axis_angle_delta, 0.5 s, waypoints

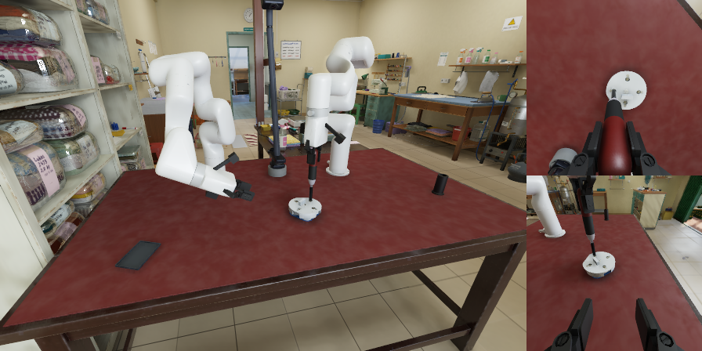R 466 -238 159, 0 89 -45, 100 0 0, 54. L 385 34 228, 0 -1 -100, 62 -78 1, 30. Camera 1170 -324 527, -89 19 -41, 21 98 -2

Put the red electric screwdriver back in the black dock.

right position: 0.0 0.0 0.0
left position: 0.1 0.0 0.5; rotation: -0.63 -0.60 0.49 0.1; gripper: 0.0
